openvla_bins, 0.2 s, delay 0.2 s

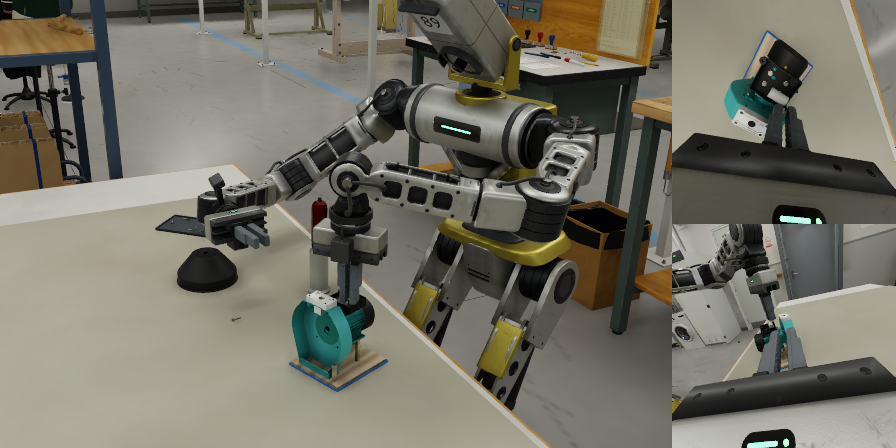R -140 30 1379, 54 29 -79, -84 20 -50, 10. L 22 117 1242, -1 92 38, 92 16 -36, 6. Base. Camera 724, 1 -93 -38

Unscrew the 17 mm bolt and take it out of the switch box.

128 128 128 128 128 128 24 128 128 128 129 61 99 13 128 128 128
